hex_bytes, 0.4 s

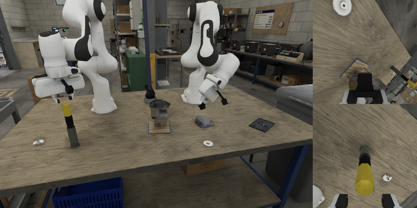R -426 301 755, 0 100 0, -69 0 -72, 46. L 236 368 853, -57 79 -22, -49 -55 -68, 21. Camera 1325, 0 40 92, 100 1 0

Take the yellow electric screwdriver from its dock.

8047FF8008008007FF6CC4879B195A7A460F266DB9
